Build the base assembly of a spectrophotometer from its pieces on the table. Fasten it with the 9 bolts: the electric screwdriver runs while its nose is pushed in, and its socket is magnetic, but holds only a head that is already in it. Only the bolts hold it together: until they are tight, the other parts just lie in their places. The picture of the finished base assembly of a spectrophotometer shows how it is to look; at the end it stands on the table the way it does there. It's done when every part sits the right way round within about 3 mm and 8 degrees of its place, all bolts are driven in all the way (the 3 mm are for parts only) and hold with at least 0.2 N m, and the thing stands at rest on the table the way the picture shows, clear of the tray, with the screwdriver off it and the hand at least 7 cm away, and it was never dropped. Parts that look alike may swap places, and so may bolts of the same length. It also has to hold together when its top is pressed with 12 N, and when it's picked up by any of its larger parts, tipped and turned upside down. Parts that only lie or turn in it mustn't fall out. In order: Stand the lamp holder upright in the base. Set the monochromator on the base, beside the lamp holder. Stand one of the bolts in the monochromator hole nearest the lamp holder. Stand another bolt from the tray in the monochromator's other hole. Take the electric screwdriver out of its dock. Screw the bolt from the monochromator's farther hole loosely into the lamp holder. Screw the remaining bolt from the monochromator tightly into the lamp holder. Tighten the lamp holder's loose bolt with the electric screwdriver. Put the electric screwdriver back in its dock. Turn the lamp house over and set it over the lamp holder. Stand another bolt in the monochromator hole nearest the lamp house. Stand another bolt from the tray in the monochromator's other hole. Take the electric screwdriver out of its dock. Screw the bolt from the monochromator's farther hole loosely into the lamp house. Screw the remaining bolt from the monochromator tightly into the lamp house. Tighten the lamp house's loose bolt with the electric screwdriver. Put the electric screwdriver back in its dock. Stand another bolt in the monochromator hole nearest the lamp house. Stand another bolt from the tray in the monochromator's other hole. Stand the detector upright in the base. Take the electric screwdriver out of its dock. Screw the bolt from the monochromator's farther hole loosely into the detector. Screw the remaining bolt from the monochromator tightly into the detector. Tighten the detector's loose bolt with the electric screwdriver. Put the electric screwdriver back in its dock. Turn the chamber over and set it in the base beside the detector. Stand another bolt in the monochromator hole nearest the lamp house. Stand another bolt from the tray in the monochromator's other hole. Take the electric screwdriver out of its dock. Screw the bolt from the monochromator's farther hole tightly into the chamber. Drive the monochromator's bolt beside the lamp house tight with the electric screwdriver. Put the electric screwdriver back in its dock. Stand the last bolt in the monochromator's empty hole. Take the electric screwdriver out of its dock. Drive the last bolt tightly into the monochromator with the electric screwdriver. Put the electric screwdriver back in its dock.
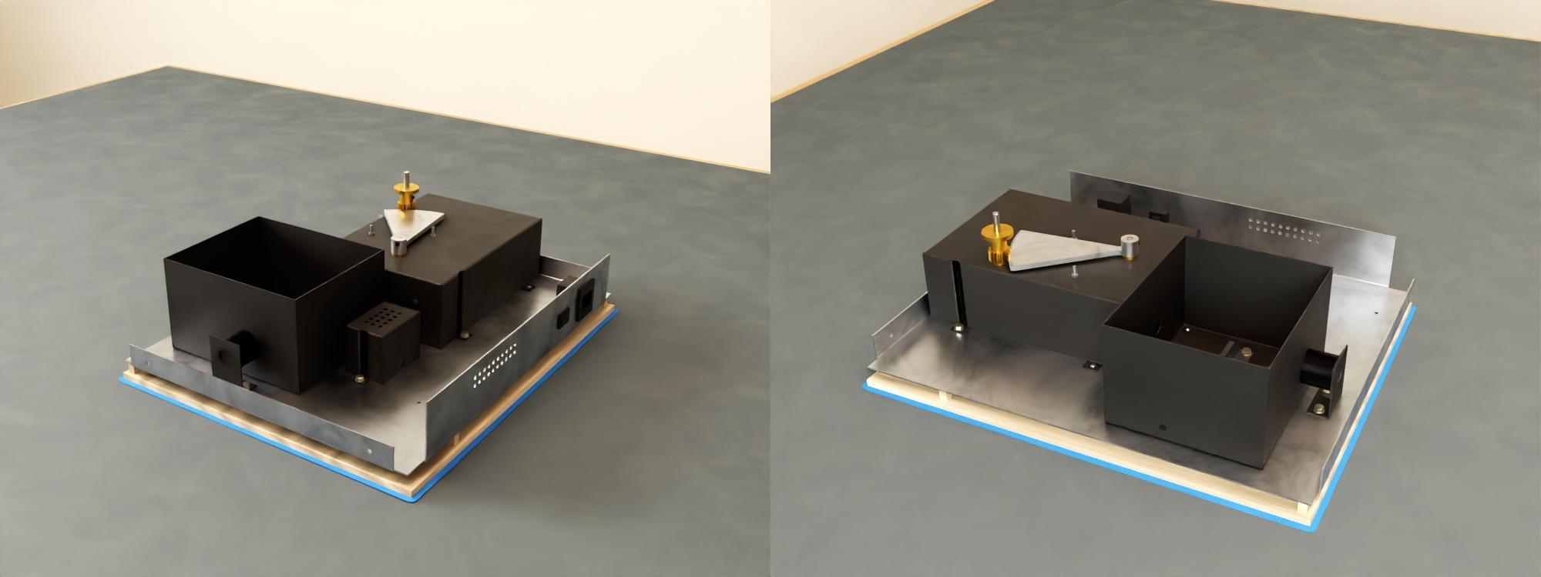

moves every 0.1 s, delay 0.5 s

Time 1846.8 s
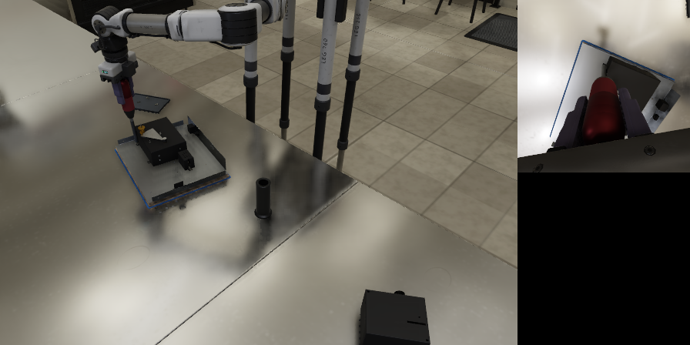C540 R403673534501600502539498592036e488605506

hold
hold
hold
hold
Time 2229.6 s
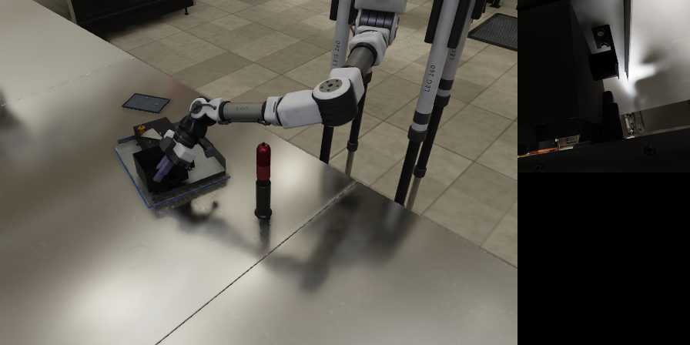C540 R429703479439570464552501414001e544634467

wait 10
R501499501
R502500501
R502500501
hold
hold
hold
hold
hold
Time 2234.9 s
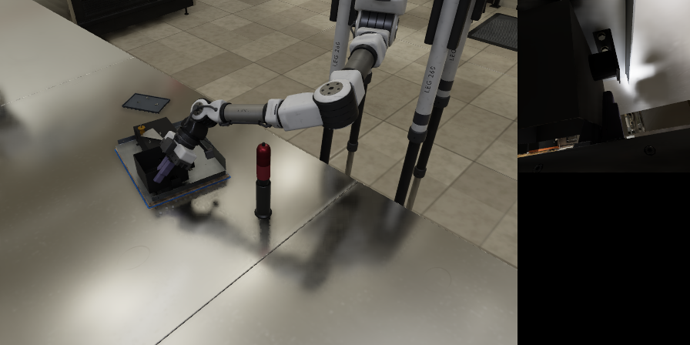C540 R429704480439570464552501414001e544636467

hold
hold
hold
R501501500
R501502500
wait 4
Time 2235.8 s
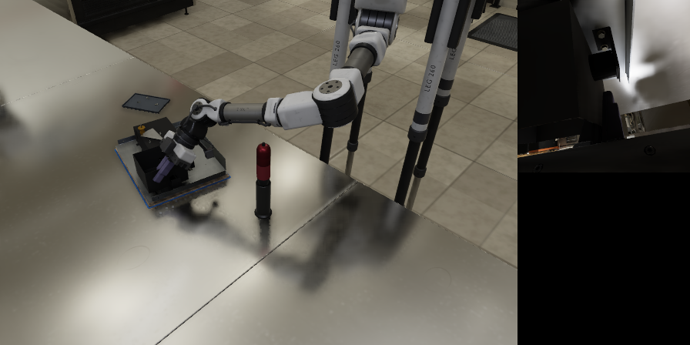C540 R429704480439570464552501414001e544635467

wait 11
R499501500500500500514
R499501500500500500508
hold
hold
hold
hold
hold
hold
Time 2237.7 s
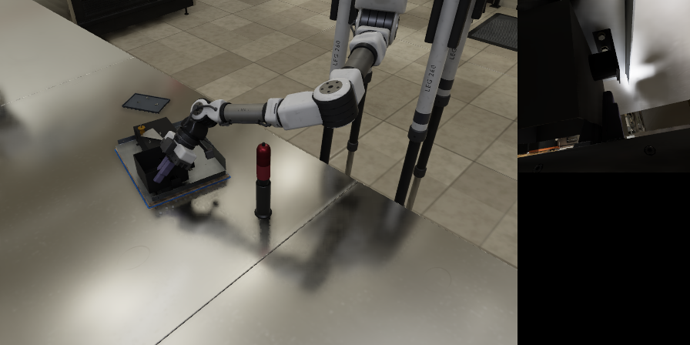C540 R429705480439570464552501414001e544635467

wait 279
R501500500
R502498501
R505494503
R509489505
R514484507
R517480511
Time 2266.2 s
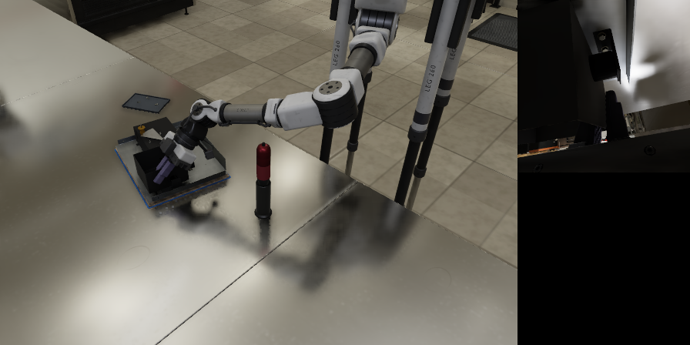C540 R429705480439570464552501414007e544636467

R517477511
R515477509
R512480506
R507485503
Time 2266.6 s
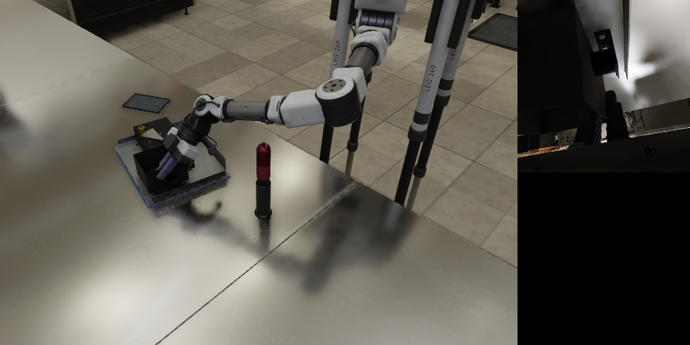C540 R432701481439570464552501414007e546634466

R503491502
hold
hold
R500500500
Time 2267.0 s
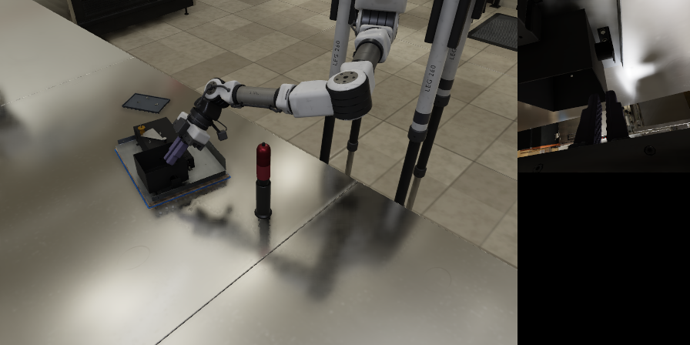C540 R439692486438570464551501414007e551628464

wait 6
B500498500
B500494500
B500490500
B500487500
B500484500
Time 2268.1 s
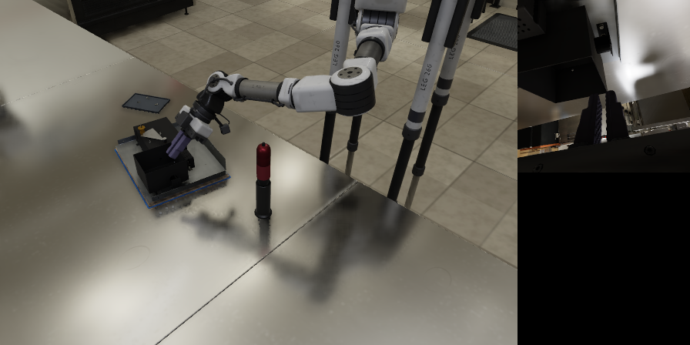C540 R441688487439570464552501414007e552625463

B500481500
B500477499
B500474499
B500471500
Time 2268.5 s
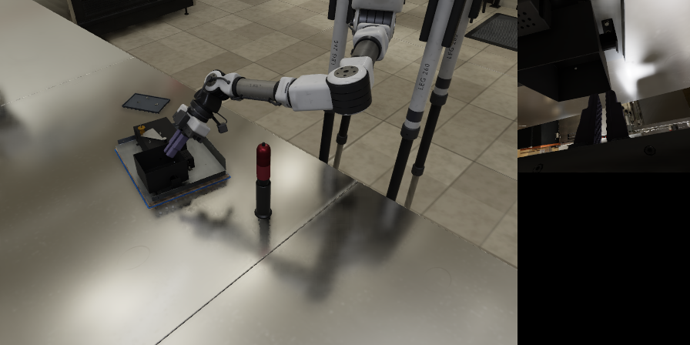C540 R438688488439570464552501414007e550625464

B500469500
B499467500
B499464499
B500462499
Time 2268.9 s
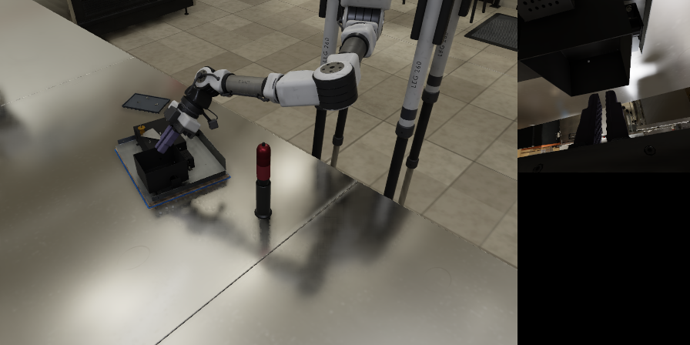C540 R431688494438570464551501414007e543625469

B500461500
B500459500
B500458500
B500457499
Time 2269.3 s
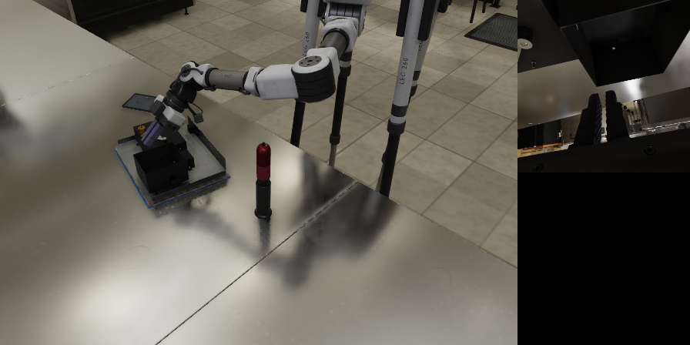C540 R419688502439570464551501414007e532625477

B500456499
B500455499
B499455500
B499456500
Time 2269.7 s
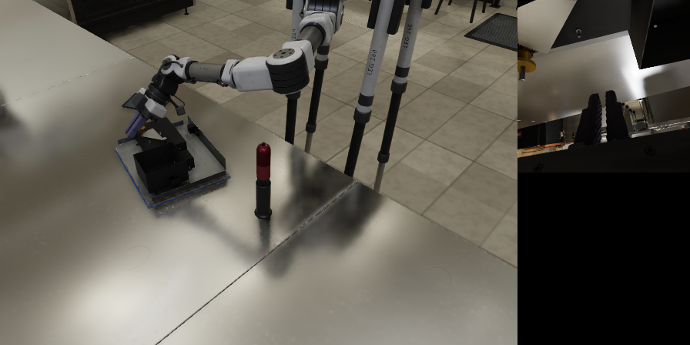C540 R405688512438570464551501414007e518625487

B500456500
B500457499
B500458499
B500459499
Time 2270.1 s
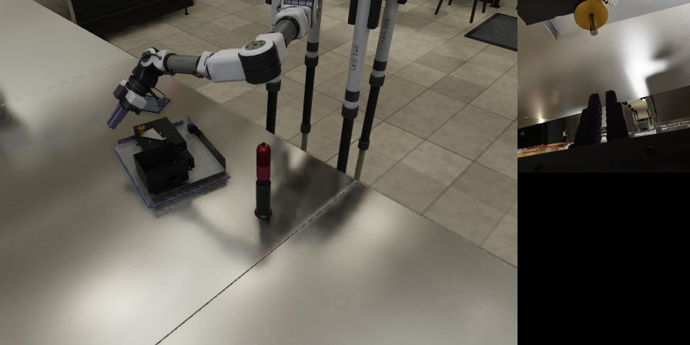C540 R388688523438570464551501414007e501625498

B500461500
B500463500
B500465500
B500467500
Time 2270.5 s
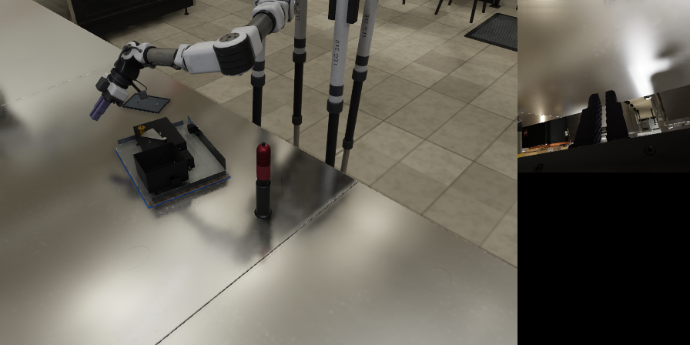C540 R372688535438570464551501414007e486625509

B499469499
B499472499
B500475500
B500478500
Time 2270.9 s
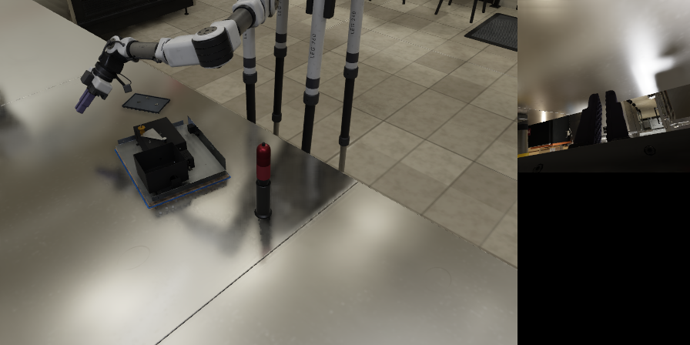C540 R360688543438570464551501414007e471625519

B500481500
B500485500
B500488500
B500492500
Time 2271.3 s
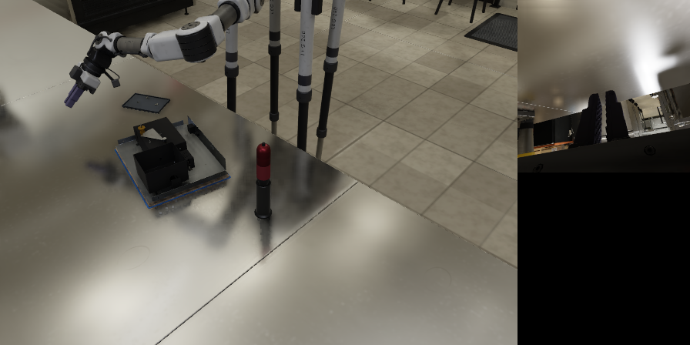C540 R347688553438570464551501414007e460625527

B500495500
hold
hold
hold
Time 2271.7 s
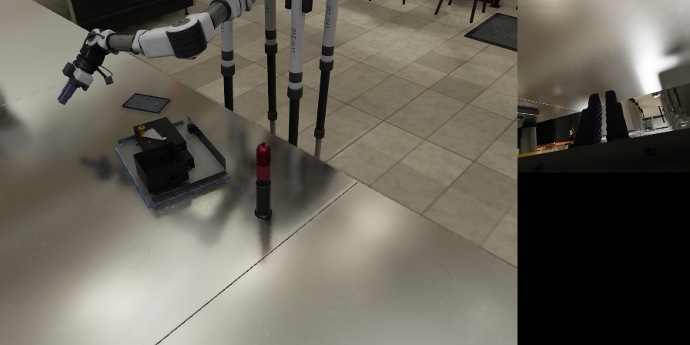C540 R342688557438570464551501414007e453625532

hold
hold
hold
hold
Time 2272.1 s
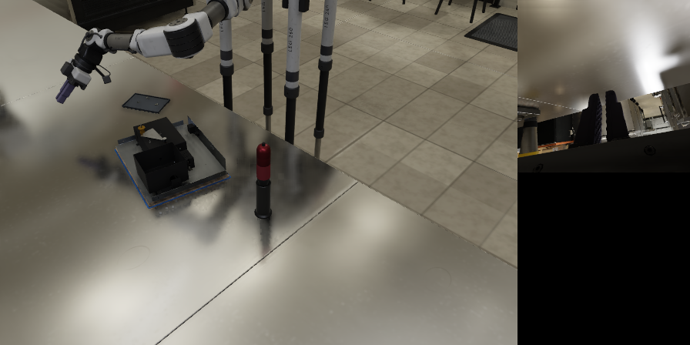C540 R340688558438570464551501414007e451625533

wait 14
R502500502500500498500
R505501505499501494500
R510503511497503488525
R517506518496505480500
R524508524496507473500
R529509528495509469500
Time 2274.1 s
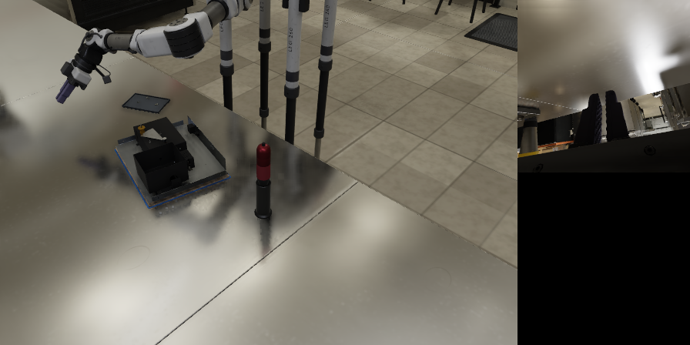C540 R340688558439570464551501414007e451625533

R532511530495510467500e468487519
R533512532496511467500
R534513533498512467500
R534511533498513468500
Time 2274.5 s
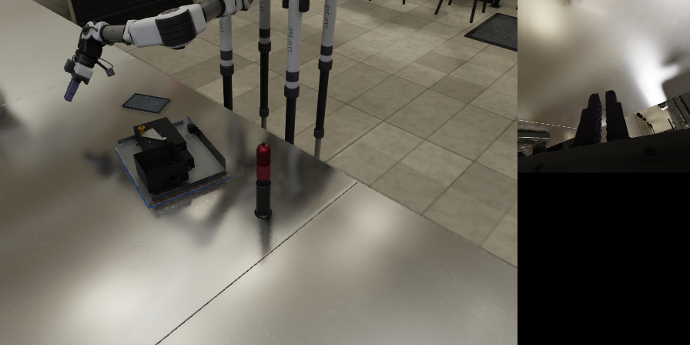C540 R345690564454581464544486411007e446619535

R534512533499513468500
R533514532499512468500
R532516531499512468500e467515532
R531516531500511468500e467513536
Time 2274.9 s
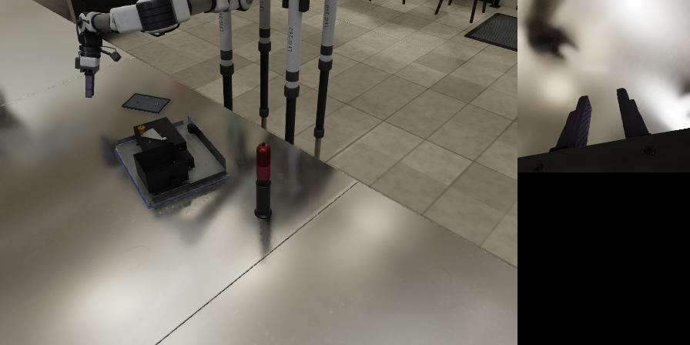C540 R359695578491593463517465408032e432612543

R530515530501509467500e468513540
R530514529501507467500e471517542
R528514526501506468500
R524512523501504470500
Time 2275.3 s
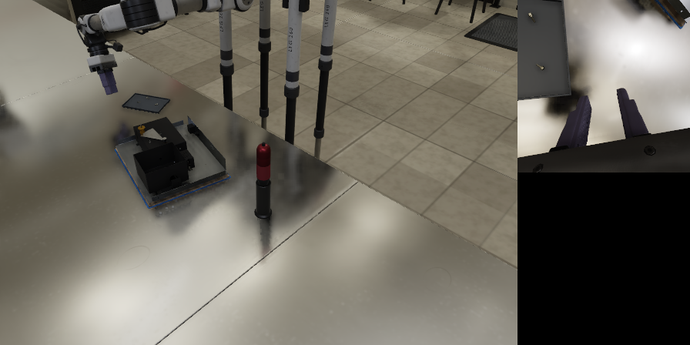C540 R374701592527588461482464408032e419615554

R519510518500503475500e485524534
R513508512500502482500e488512528
R507504507500501490500
R503501503
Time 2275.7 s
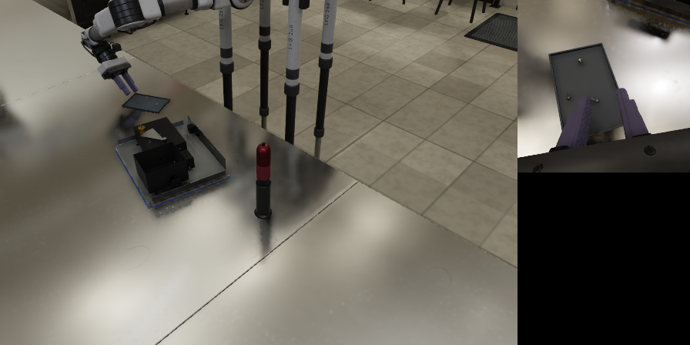C540 R385707603557570457458479412032e405622570

hold
hold
hold
hold
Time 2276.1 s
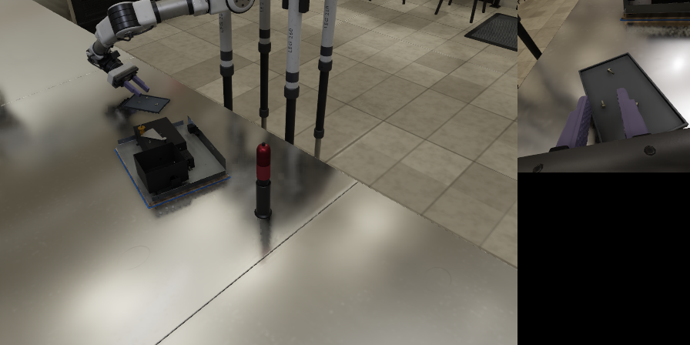C540 R394711612577545454449498414032e398632584

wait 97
R501501499500498500500
R501502498500495500480
R502502498501493500500
R503503498501492499500
R503504498500493499500
R503504498500495500500
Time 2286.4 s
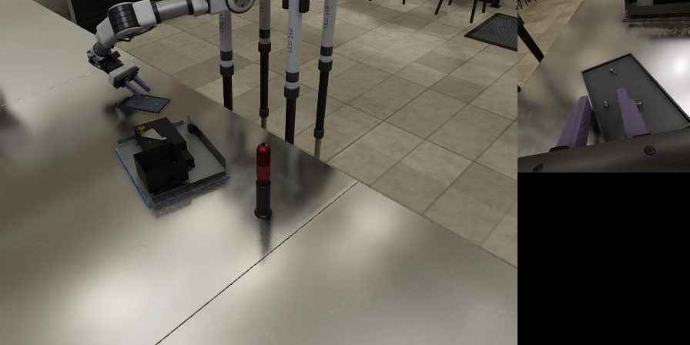C540 R394712612578543454449500414032e398633585

R502503499
R501502499
hold
hold
